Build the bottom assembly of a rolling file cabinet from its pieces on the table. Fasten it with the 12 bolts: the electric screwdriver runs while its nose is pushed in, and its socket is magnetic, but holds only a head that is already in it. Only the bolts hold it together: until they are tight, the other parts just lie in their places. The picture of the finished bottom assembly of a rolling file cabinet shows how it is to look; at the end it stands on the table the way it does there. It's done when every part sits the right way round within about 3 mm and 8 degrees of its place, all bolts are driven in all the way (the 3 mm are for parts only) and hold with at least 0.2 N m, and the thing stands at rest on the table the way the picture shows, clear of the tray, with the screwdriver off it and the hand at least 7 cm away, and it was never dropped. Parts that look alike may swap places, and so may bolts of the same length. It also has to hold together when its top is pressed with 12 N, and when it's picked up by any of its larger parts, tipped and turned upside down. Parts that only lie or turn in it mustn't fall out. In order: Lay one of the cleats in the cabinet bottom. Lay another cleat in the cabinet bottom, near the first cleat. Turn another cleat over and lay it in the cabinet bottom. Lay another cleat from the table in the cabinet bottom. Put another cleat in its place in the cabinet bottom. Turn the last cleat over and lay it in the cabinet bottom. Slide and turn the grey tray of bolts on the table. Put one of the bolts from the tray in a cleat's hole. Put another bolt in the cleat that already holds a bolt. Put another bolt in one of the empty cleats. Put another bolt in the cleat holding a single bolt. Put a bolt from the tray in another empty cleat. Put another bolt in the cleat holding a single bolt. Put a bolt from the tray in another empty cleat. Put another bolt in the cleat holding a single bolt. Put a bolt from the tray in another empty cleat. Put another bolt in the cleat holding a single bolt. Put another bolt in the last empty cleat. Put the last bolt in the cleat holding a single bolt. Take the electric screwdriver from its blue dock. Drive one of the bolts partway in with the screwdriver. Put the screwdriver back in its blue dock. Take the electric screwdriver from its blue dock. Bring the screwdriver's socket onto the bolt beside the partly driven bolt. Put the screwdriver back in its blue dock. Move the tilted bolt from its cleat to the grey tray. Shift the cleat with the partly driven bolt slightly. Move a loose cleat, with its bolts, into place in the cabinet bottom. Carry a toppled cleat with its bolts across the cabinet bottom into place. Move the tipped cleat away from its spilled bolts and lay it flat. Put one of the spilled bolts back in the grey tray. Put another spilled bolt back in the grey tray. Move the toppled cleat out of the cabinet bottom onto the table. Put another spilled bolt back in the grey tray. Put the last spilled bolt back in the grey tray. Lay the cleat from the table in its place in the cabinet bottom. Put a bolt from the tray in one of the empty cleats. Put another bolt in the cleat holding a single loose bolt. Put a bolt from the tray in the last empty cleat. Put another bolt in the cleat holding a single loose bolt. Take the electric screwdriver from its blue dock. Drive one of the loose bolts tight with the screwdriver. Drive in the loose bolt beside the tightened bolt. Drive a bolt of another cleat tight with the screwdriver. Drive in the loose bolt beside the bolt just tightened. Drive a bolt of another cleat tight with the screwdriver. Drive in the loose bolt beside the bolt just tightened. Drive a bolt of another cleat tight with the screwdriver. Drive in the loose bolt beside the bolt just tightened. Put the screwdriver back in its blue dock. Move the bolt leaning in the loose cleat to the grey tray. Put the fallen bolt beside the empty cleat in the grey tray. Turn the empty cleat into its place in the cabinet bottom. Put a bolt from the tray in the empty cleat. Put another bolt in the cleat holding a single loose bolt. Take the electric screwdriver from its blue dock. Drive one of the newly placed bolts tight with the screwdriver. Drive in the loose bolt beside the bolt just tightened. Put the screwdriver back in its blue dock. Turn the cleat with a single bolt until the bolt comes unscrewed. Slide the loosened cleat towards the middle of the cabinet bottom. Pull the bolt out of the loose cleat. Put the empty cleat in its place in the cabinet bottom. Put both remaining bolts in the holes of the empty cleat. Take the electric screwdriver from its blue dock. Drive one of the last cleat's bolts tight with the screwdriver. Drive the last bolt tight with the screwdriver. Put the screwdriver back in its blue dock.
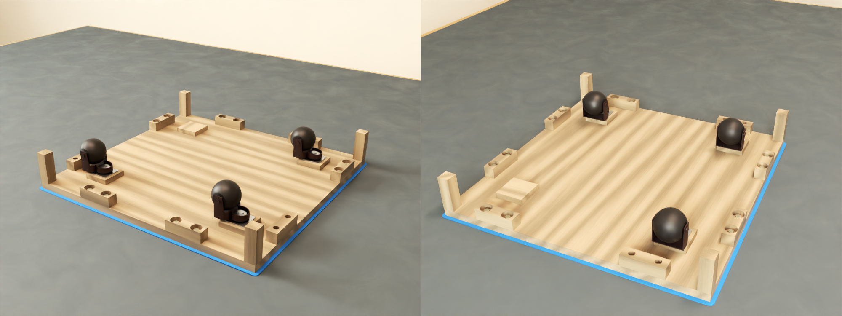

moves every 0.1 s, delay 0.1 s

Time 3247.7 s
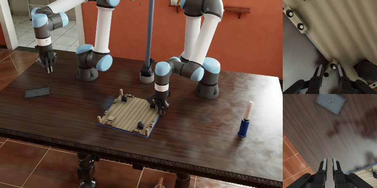C534 R373701607500600500570500571011 L530760590501600501447500585028

hold
L500501499500496500500
L500501499500496500500
hold
L500501499499496501500
